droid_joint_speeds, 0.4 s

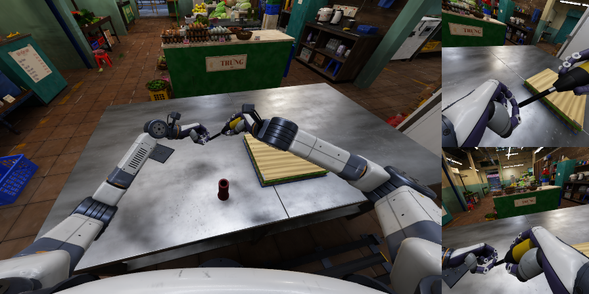R joints 56 41 -60 124 27 -64 103, 557 -31 226, 25 68 -69, 96 -23 13, 27, tips 15 24 124, 23 66 125, 5 66 125, -10 43 56, -22 42 51. L joints 35 27 -29 92 73 -62 29, 586 54 126, -25 -74 -62, -96 28 5, 0, tips 18 -41 107, 19 -53 108, 7 -45 64, -10 -43 57, -21 -41 52. Torso joints 645. Base. Head 0 48. Camera 129 0 595, 67 0 -74, 0 -100 0

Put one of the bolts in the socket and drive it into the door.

[0.00, 0.00, 0.00, 0.00, 0.00, 0.00, 0.00, 0.88, 0.000, 0.000, 0.000, 0.000, 0.000, 0.000, 0.000, 0.000, 0.000, 0.000, 0.000, 0.000, 0.000, 0.000, 0.000, -0.02, 0.01, 0.02, -0.06, 0.05, 0.02, -0.10, 0.99, -0.002, 0.004, 0.002, 0.000, -0.002, 0.002, 0.000, 0.000, 0.007, 0.000, 0.003, 0.008, -0.001, 0.003, 0.005, 0.000, 0.000, 0.000, 0.000, 0.00, 0.00]
